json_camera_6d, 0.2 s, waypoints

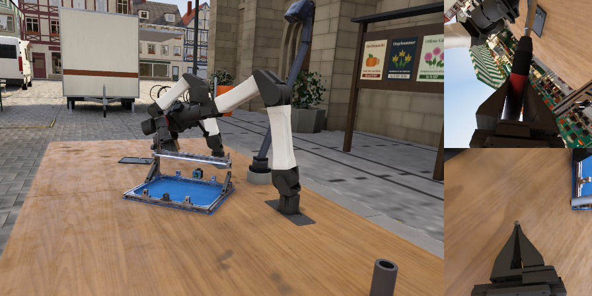R -210 29 1535, 24 92 -30, -12 -28 -95, 2. L -203 -87 1332, -83 9 56, -31 76 -58, 31. Camera 408, 5 -98 -21
{"right": {"position": [-0.210, 0.029, 1.535], "rotation": [0.963, -0.265, -0.045, -0.122, -0.282, -0.952], "gripper": 0.002}, "left": {"position": [-0.203, -0.087, 1.332], "rotation": [0.472, 0.648, 0.598, -0.308, 0.757, -0.577], "gripper": 0.031}}

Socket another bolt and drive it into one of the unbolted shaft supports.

{"right": {"position": [-0.204, 0.029, 1.528], "rotation": [0.940, -0.299, -0.163, -0.250, -0.283, -0.926], "gripper": 0.000}, "left": {"position": [-0.203, -0.087, 1.332], "rotation": [0.472, 0.648, 0.598, -0.306, 0.757, -0.578], "gripper": 0.021}}
